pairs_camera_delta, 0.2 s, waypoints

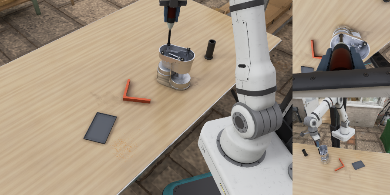R 108 -344 1126, -1 67 74, 100 -1 2, 37. Base. Camera 1679, 1 -67 -74

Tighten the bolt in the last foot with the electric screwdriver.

position x=+0 y=+2 z=+2 rotation rx=-0.1 ry=-0.4 rz=-0.6 grip=-37 | base forward=+0 left=+0 turn_left=+0.1
